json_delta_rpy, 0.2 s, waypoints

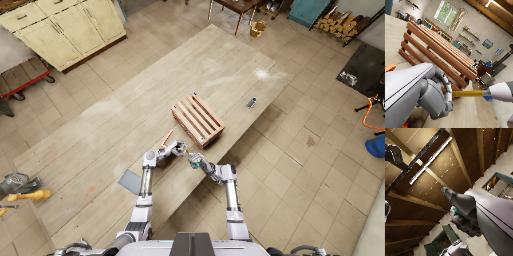R 261 30 270, -27 90 33, 80 2 60, 0, tips 68 94 80, 21 32 66, 5 29 60, -10 27 56, -27 38 70. L 372 33 89, -21 -91 -37, -98 19 7, 0, tips 15 -40 108, 21 -52 110, 5 -44 68, -12 -41 60, -27 -39 55. Base. Head 0 69. Camera 216 0 869, 36 0 -93, 0 -100 0

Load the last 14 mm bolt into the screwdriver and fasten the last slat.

{"right": {"position": {"x": 0.0, "y": 0.2, "z": 0.1}, "rotation": {"roll": 0.1, "pitch": -0.2, "yaw": 0.2}, "thumb": {"thumb_x": -3.5, "thumb_y": 1.0, "thumb_z": -0.2}, "index": {"index_x": 0.0, "index_y": 1.7, "index_z": -2.1}, "middle": {"middle_x": 0.0, "middle_y": 3.8, "middle_z": -0.8}, "ring": {"ring_x": 0.0, "ring_y": 2.3, "ring_z": -3.8}, "little": {"little_x": -0.1, "little_y": 0.5, "little_z": -3.1}}, "left": {"position": {"x": 1.8, "y": 0.5, "z": -3.3}, "thumb": {"thumb_x": 1.6, "thumb_y": -1.7, "thumb_z": -0.5}, "index": {"index_x": 0.0, "index_y": 2.9, "index_z": -1.6}, "middle": {"middle_x": 0.0, "middle_y": 0.0, "middle_z": -0.1}, "ring": {"ring_x": 0.1, "ring_y": -0.1, "ring_z": 0.8}, "little": {"little_x": 0.2, "little_y": -0.1, "little_z": 0.8}}, "base": {"forward": 0.2, "left": -0.3, "turn_left": 0.0}}
